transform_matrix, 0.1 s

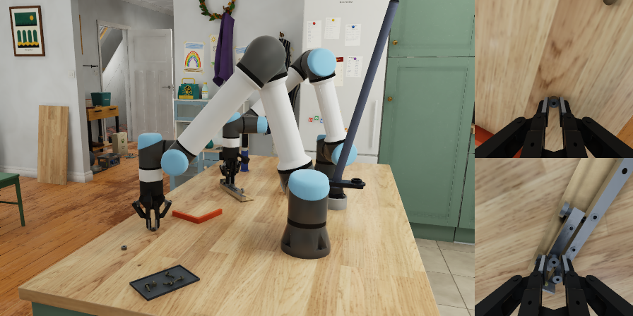R 457 -70 56, 1 0 -100, 35 94 0, 22. L 564 443 30, -1 1 -100, 94 34 0, 15. Camera -58 1540 522, 28 -94 -21, -96 -29 1
right matrix: -0.937 0.349 0.007 0.457 0.349 0.937 -0.003 -0.070 -0.008 -0.001 -1.000 0.056; gripper: 0.022
left matrix: -0.343 0.939 -0.005 0.564 0.939 0.343 0.007 0.443 0.008 -0.002 -1.000 0.030; gripper: 0.015

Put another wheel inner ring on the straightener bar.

right matrix: -0.937 0.349 0.008 0.457 0.349 0.937 -0.003 -0.070 -0.008 0.000 -1.000 0.063
left matrix: -0.343 0.939 -0.004 0.564 0.939 0.343 0.007 0.441 0.008 -0.001 -1.000 0.034; gripper: 0.000
